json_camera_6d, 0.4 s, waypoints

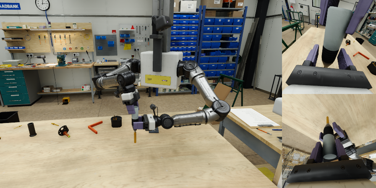R -40 86 882, 21 95 22, 41 -29 86, 37. L -32 158 901, -100 3 -9, -10 -31 95, 56. Base. Camera 689, -1 -95 -32
{"right": {"position": [-0.040, 0.086, 0.882], "rotation": [-0.887, 0.092, 0.453, 0.412, -0.287, 0.865], "gripper": 0.037}, "left": {"position": [-0.032, 0.158, 0.901], "rotation": [0.001, -0.951, -0.310, -0.099, -0.309, 0.946], "gripper": 0.056}, "base": [0.000, 0.000, 0.000]}

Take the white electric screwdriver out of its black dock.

{"right": {"position": [-0.052, 0.085, 0.881], "rotation": [-0.902, 0.075, 0.425, 0.388, -0.293, 0.874], "gripper": 0.000}, "left": {"position": [0.041, 0.154, 0.907], "rotation": [0.000, -0.951, -0.310, -0.099, -0.308, 0.946], "gripper": 0.056}, "base": [0.000, 0.000, 0.000]}
